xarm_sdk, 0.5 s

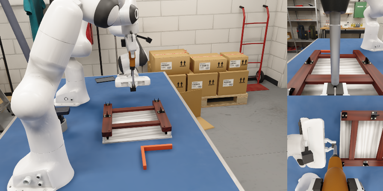R 402 172 316, 4 -1 -100, 0 -100 1, 35. L 400 179 137, 0 -100 -1, -100 0 0, 2. Camera 319 -1137 618, 9 92 -38, 99 -11 -3
right.set_servo_cartesian([401.7, 172.2, 316.3, 179.6, -2.1, 0.1])
right.set_gripper_position(375)
left.set_servo_cartesian([399.6, 179.4, 136.9, 170.0, -89.7, -80.3])
left.set_gripper_position(20)

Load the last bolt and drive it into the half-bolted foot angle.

right.set_servo_cartesian([401.6, 171.5, 315.6, 179.7, -2.0, 0.0])
right.set_gripper_position(0)
left.set_servo_cartesian([399.5, 178.9, 139.2, 146.8, -89.9, -57.0])
left.set_gripper_position(0)
